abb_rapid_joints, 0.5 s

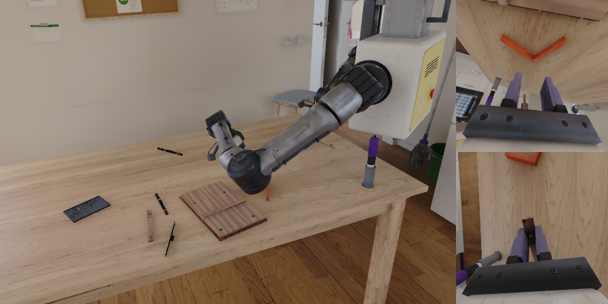R joints 80 50 -116 134 57 -35 27, 327 -98 164, 3 60 -80, 91 -34 -22, 15. L joints 39 44 -44 100 86 -96 109, 457 228 155, -27 -40 -88, 91 -41 -9, 36. Torso joints 542. Base. Camera -298 1193 763, 59 -69 -43, -77 -63 -4
T_ROB_R: MoveAbsJ [80.2,50.2,-116.2,134.1,56.7,-34.6,27.4], vmax, fine, tool0;
T_ROB_R: g_MoveTo 15.2;
T_ROB_L: MoveAbsJ [38.6,44.0,-44.4,99.8,85.9,-96.4,109.4], vmax, fine, tool0;
T_ROB_L: g_MoveTo 36.2;
Set_torso [541.9];
Set_base [0.0,0.0,0.0];

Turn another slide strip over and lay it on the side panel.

T_ROB_R: MoveAbsJ [80.5,50.4,-115.6,127.2,69.3,-10.8,17.0], vmax, fine, tool0;
T_ROB_R: g_MoveTo 0.3;
T_ROB_L: MoveAbsJ [34.5,43.3,-39.6,98.9,95.7,-92.9,117.0], vmax, fine, tool0;
Set_base [0.1,-0.1,0.0];
